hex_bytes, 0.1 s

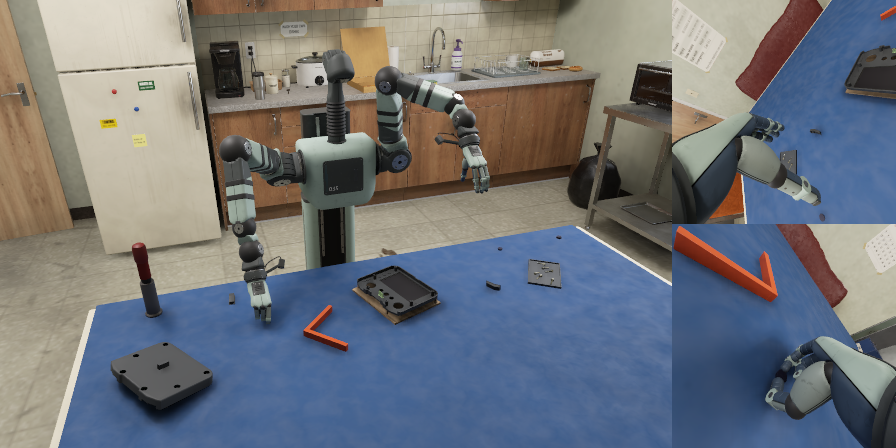R -221 858 1129, 2 100 -5, 26 -5 -96, 5, tips 15 26 90, 15 50 91, 6 38 54, -8 36 48. L 402 579 1426, 0 100 0, -27 0 96, 81, tips 13 10 103, 18 -89 104, 3 -89 105, -11 -90 102. Base. Camera 1615, -1 44 90, 100 3 0

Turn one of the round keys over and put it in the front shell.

7F78047C1800800800FFF800800800800800800800800800800800800800800800800800800000800800800800800800800800800800800800800800800
